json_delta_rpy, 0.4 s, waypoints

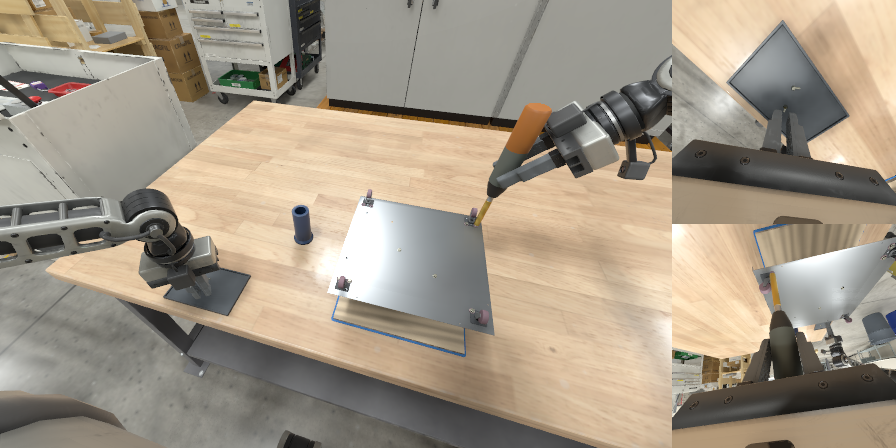R 557 -147 244, -2 68 -73, -100 -4 0, 34. L 319 356 28, 0 0 -100, 59 -81 0, 8. Base. Head 16 46. Camera 118 22 510, 67 19 -72, 27 -96 0

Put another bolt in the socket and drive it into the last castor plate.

{"right": {"position": {"x": -0.3, "y": 0.0, "z": 0.8}, "rotation": {"roll": 0.0, "pitch": 0.1, "yaw": 0.0}, "grip": 0.00}, "left": {"position": {"x": -1.0, "y": -0.3, "z": -2.7}, "rotation": {"roll": 0.0, "pitch": 0.0, "yaw": 1.0}}, "base": {"forward": 0.0, "left": 0.1, "turn_left": 0.0}, "head": {"pan": 0.2, "tilt": 0.0}}
